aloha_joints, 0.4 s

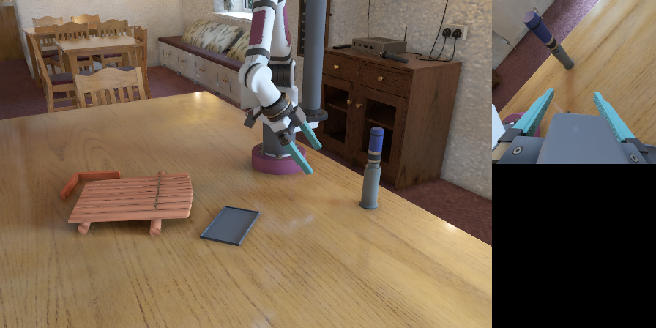R joints -48 21 123 20 68 -123, 88 285 149, -54 18 -82, 72 61 -33, 80. Camera 664 1038 550, -43 -81 -41, -88 47 -1
[-0.831, 0.371, 2.146, 0.344, 1.181, -2.149, 1.00]

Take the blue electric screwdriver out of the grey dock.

[-0.977, 0.328, 2.211, 0.507, 1.164, -2.675, 1.00]
